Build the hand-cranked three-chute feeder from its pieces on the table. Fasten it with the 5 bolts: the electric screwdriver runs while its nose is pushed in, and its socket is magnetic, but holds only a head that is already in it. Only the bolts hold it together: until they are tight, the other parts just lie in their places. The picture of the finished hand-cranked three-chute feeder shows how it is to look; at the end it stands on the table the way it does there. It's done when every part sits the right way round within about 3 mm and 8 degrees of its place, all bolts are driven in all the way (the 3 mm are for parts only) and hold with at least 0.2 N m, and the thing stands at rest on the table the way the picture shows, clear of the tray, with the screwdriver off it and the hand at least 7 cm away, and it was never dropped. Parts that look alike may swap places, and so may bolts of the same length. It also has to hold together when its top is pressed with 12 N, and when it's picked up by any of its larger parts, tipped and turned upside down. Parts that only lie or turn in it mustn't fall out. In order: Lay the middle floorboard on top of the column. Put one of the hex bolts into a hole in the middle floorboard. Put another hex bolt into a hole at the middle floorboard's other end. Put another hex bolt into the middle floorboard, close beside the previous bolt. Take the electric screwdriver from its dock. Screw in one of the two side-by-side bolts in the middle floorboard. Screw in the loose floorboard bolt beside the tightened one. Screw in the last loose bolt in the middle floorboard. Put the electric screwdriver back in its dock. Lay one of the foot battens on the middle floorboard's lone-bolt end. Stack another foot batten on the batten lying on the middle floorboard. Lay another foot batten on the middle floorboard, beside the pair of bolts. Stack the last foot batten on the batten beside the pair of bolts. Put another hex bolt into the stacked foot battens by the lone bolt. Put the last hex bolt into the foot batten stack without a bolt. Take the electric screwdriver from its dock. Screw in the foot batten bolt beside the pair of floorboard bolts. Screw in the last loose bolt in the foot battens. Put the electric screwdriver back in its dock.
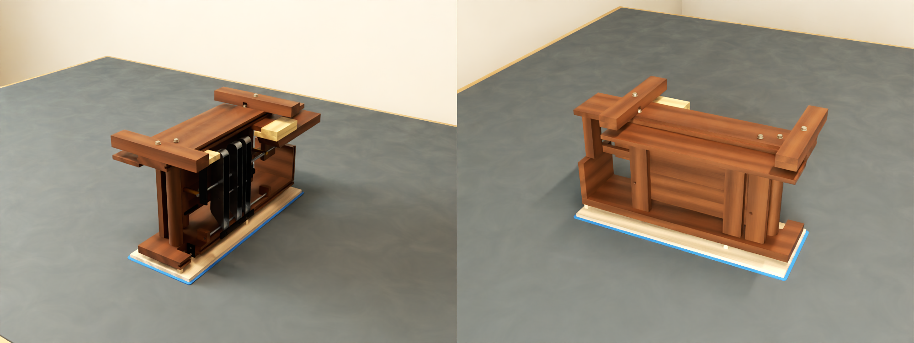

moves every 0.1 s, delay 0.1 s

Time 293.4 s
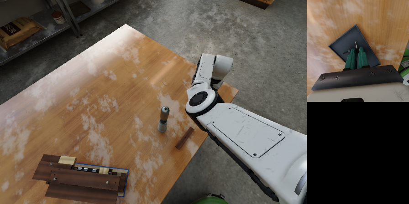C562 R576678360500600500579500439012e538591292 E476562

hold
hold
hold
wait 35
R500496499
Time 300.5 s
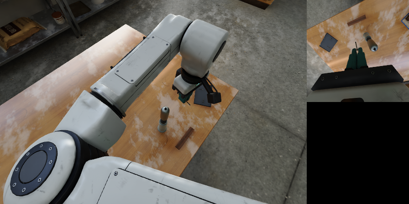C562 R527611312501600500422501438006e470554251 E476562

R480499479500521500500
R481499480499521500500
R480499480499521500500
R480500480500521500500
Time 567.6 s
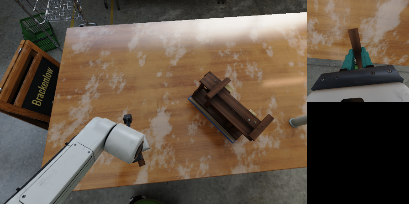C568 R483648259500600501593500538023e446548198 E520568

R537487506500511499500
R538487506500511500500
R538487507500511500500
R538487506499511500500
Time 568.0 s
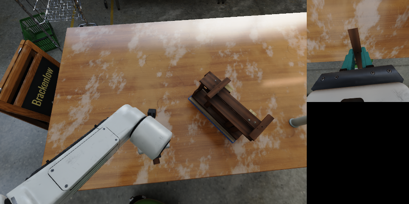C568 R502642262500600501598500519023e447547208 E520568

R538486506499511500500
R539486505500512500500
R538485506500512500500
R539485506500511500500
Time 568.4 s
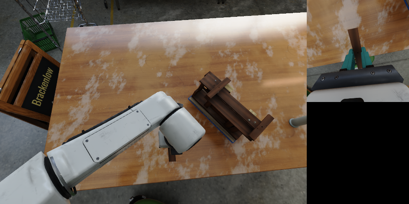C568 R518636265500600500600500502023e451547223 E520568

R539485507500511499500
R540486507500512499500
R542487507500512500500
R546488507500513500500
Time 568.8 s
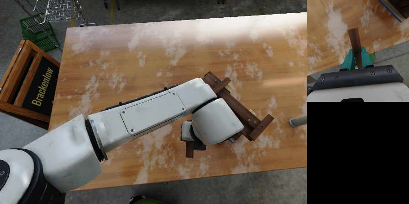C568 R535630268501600500599499485023e459548238 E520568

R550489508500515500500e536507543
R553491508500517500500
R555493507500517500500
R553494507500515500500
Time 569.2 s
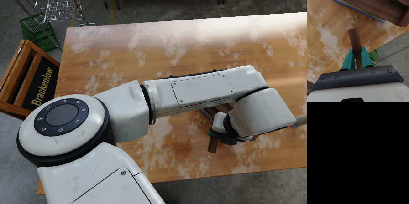C568 R556625271500600499593500463023e474550257 E520568

R548495508501514499500
R543497507501513499500
R541499506500512500500
R540499507500512500500
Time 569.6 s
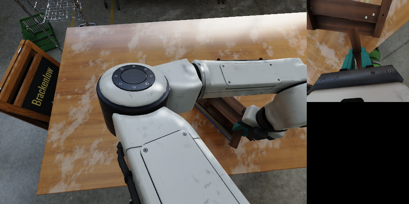C568 R577624274500600500584500445023e493551271 E520568

R540498507500512499500
R540498506500512499500
R538499505500512500500
R533502505501510500500
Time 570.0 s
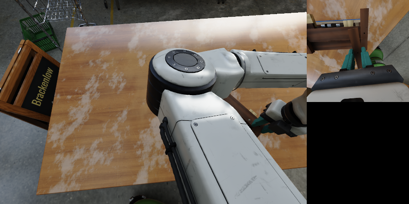C568 R594623277500600499572499431023e510551278 E520568

R526506505501508499500
R518510504500506499500
R511512502500503500500
R505512500
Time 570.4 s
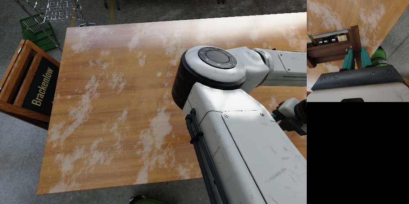C568 R604626279500600499564499424023e521552280 E520568

R502509500
R500505500
hold
hold
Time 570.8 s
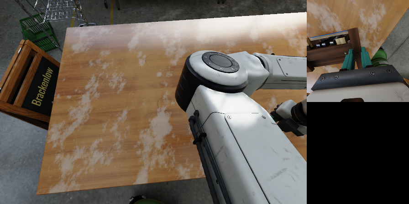C568 R604630279500600500564500423023e523554280 E520568

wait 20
R500502500
R499506500
R498508500
R498506501
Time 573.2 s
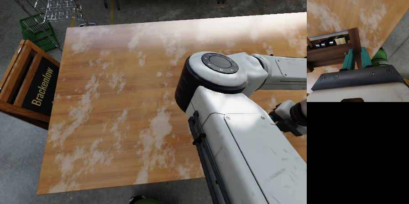C568 R604631279500600500564500424023e523555280 E520568

R499504501
R500503500500501501500
R500503499
R501502500500500500500
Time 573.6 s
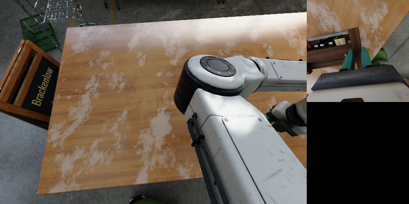C568 R604633279500600500564500424023e523556279 E520568

R500501500
R500501500
hold
R500500500
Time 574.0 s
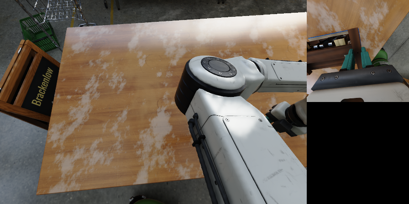C568 R604634279500600500564500423023e523557279 E520568

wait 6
R500500500500500500515
R500500500500500500509
hold
hold
hold
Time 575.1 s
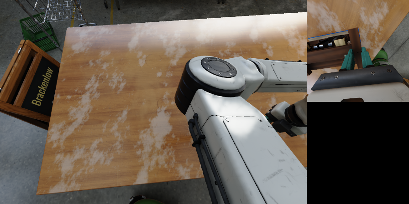C568 R604634279500600500564500423029e523557279 E520568

hold
R500495500
R500487500e499490504
R499478499
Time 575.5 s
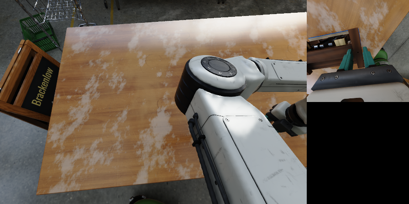C568 R604633279500600500564500423032e523556279 E520568

R499469499
R500462499
R501459499
R501462499
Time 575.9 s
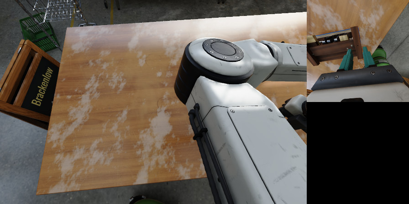C568 R604619279500600500564500423032e522549281 E520568

R500472500
R499484500
hold
R500498500
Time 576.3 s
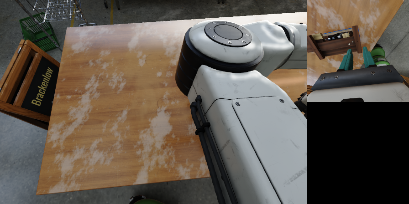C568 R604609279500600500564500423032e522543283 E520568

hold
hold
hold
hold
hold
hold
hold
hold
hold
hold
R500500500
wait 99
B501499500
B503494500
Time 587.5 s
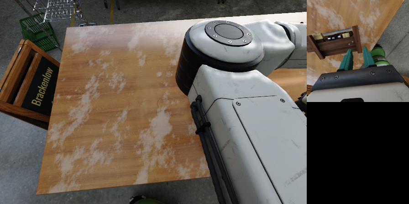C568 R604609279500600500564500423032e522543283 E520568

B505488500
B509482501
B512475501
B515469501
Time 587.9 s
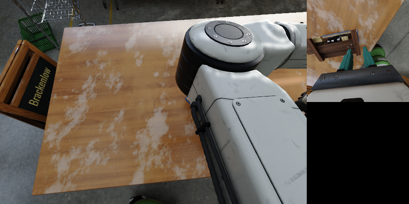C568 R604608279500600500564500423032e522543283 E520568

B518463501
B520457501
B522452501
B524448501
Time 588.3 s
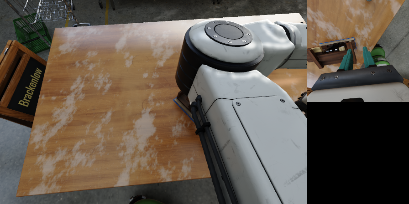C568 R604609279500600500564500423032e522543283 E520568

B526445501
B528442501
B529440502
B530439502
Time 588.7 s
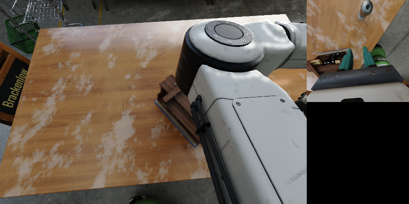C568 R604609279500600500564500423032e525543283 E520568

B530437501
B530437501
B529439502
B528440502
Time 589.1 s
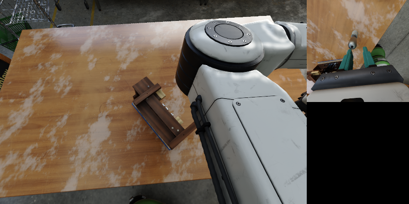C568 R604609279500600500564500423032e521543283 E520568

B528442501
B526445501
B524449501
B523453501
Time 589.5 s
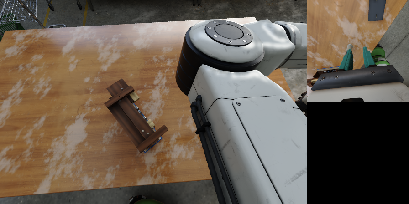C568 R604609279500600500564500423032e522543283 E520568

B520458501
B517463501
B515469501
B512475501
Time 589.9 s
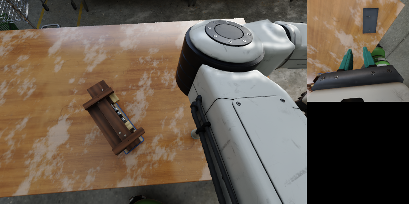C568 R604609279500600500564500423032e522543283 E520568

B509481500
B506489500
B502495500
hold
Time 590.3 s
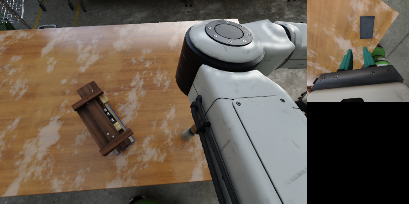C568 R604609279500600500564500423032e522543283 E520568

hold
hold
hold
hold
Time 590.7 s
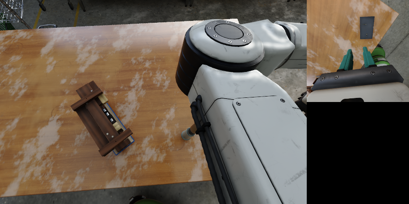C568 R604609279500600500564500423032e522543283 E520568

hold
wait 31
R501502499500499500482
R503507499500495500500
R506516498500490500500
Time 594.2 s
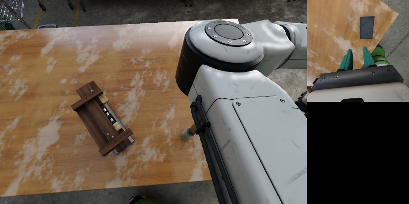C568 R604609279500600500564500423032e522543283 E520568

R510527497500482500500
R514537495500476500500
R517544495500471500500
R518547495501469500500
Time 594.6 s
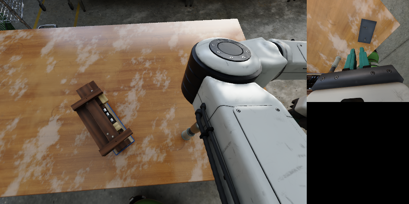C568 R608620278500600499581500442014e526551281 E520568

R518549495501468499500e519531488
R518549494501468499500
R518549495501468499500
R517548495500468500500
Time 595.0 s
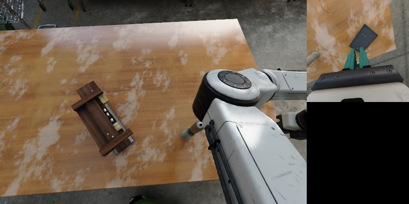C568 R616641276500600499599500484014e535565276 E520568

R517546495500468500500
R517543494501471499500
R514535495501476499500
R510527497501483500500
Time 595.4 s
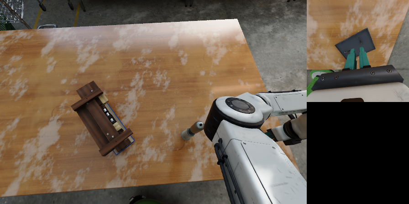C568 R622659273500600499597500525014e544578268 E520568

R506523499501491500500
R503519500500496500500
R501510501
hold
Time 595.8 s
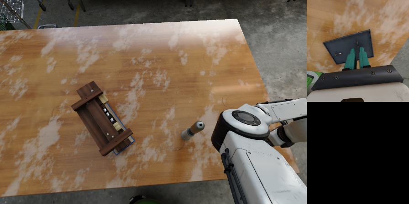C568 R626671272500600500589500545014e549583263 E520568

hold
hold
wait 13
R500501500
R501503500
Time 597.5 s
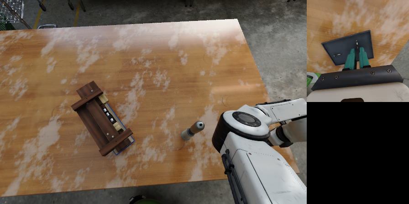C568 R626672273500600499589500546014e549584263 E520568

R502505500e503499501
R502505500
R501504501501499499500
R500503500
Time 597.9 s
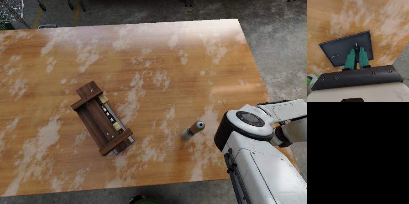C568 R626674273500600500589500546014e550583263 E520568

R499503500500500500500
hold
R500501500
R500501500
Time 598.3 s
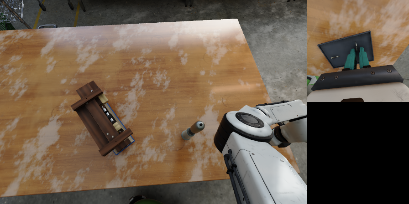C568 R626675273501600500589500546014e550584263 E520568

R500502500
R500502500
hold
R500500500
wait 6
R500499500
R500499500500500500486
hold
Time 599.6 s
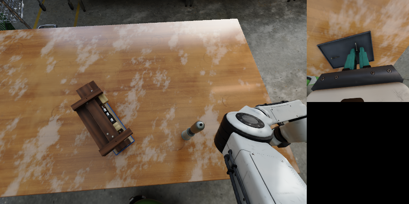C568 R626675273501600500589500546014e551584263 E520568

hold
hold
hold
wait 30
R499497500
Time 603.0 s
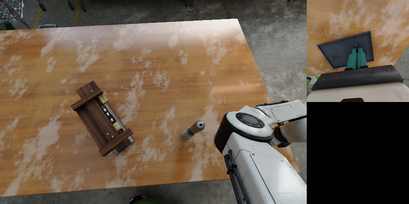C568 R626675273501600500589500546006e551584263 E520568

R499493500
R498486500
R497479499500498500500
R494478501500496500500
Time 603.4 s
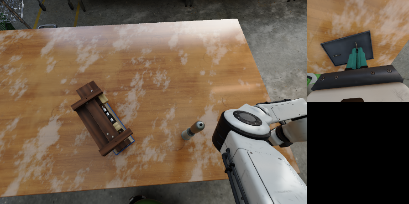C568 R626671273501600500589499547006e549583264 E520568

R490481503500494500500
R486483503500491500500
R482482502500488500500
R480482502499487500500
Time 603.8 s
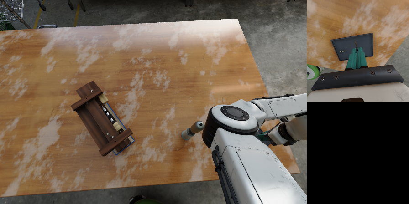C568 R622664274501600500584499554006e542581266 E520568

R480482503499487501500
R480481503500487501500
R480481504500486500500e478495503
R479481504500486500500
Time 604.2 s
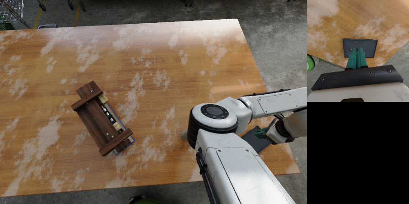C568 R612655275501600500570499571006e532581267 E520568

R479480504500486500500
R478480503500486501500
R478480504499487501500
R479481504499487500500
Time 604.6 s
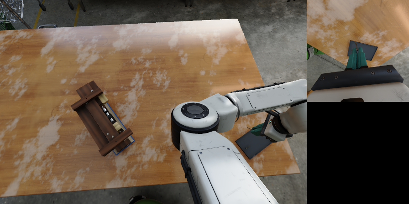C568 R603647277501600500554499584006e522579267 E520568

R479481504500486500500
R478481504500486500500
R478481504500486500500
R478481504500487500500
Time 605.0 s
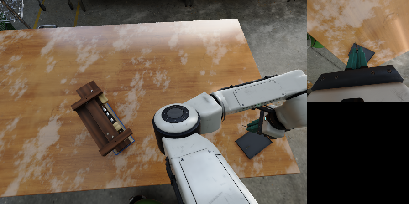C568 R595639278501600500538499592006e513578265 E520568

R479481504500487501500
R479481505500486501500
R479480504499486500500
R479480504499486500500
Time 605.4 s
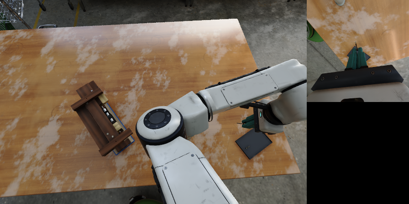C568 R585630280501600500516500599006e505577263 E520568

R479480503500486500500
R479481503500487500500e482490497
R479481503500487500500e480482502
R478482504500486501500e480477504
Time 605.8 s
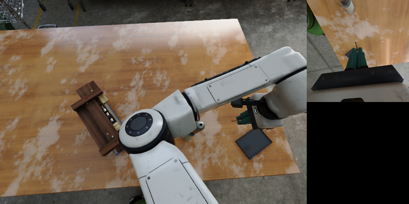C568 R577623282501600500498500600006e497575260 E520568

R478482503500486501500e480477502
R479481504500487500500e480480499
R479481504499487500500e481482497
R478480504499486500500e480479498
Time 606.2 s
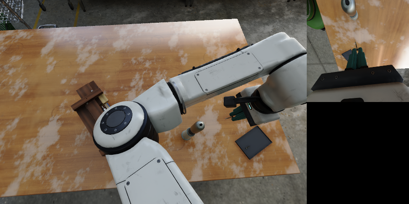C568 R567614283501600500476500597006e488566261 E520568

R479479504500486500500e481479497
R479479503500486500500e482481496
R479481504500487500500e481477496
R479482504500487500500e482478495
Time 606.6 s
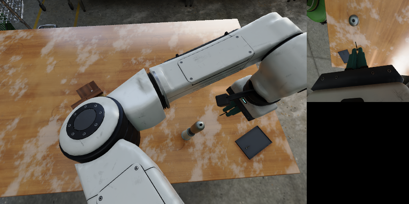C568 R558606285501600500456500590006e480557259 E520568

R479482503500486500500
R478483503500485500500
R475486504500484500500e484490487
R473492505500482500500e481482486
